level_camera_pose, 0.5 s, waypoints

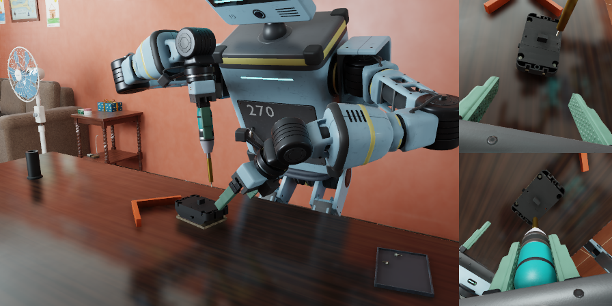R -56 198 977, 10 99 -8, -21 10 97, 35. L 15 329 886, -50 73 47, 69 0 72, 92. Base. Camera 414, 0 25 97, 100 1 0
R486550494510599492479510597035 L504582471450573547569500572092 B500500500

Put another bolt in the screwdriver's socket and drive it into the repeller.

R480557505501600501481500598000 L489588486438552558569500573092
